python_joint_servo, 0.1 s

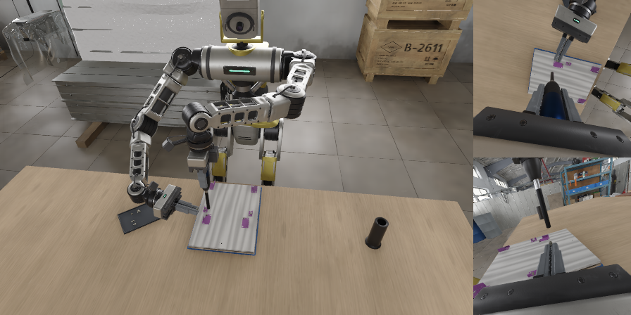R joints 39 32 -50 60 -40 63 -103, 519 -90 833, 14 98 -12, 99 -14 0, 2. L joints 92 -4 -81 51 -94 98 -33, 526 -39 987, 0 0 -100, -100 -4 0, 31. Torso joints 387. Base. Camera 1140 176 1590, -76 -15 -63, -17 99 -3
right.servo_j([0.676, 0.551, -0.871, 1.046, -0.699, 1.098, -1.799])
right.gripper.move(0.002)
left.servo_j([1.610, -0.068, -1.414, 0.894, -1.643, 1.716, -0.573])
left.gripper.move(0.031)
torso.move(0.387)
base.move(0.000, 0.000, 0.000)

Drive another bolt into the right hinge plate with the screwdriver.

right.servo_j([0.689, 0.499, -0.886, 1.046, -0.721, 1.049, -1.782])
right.gripper.move(0.004)
left.servo_j([1.611, -0.068, -1.413, 0.894, -1.642, 1.717, -0.573])
left.gripper.move(0.000)
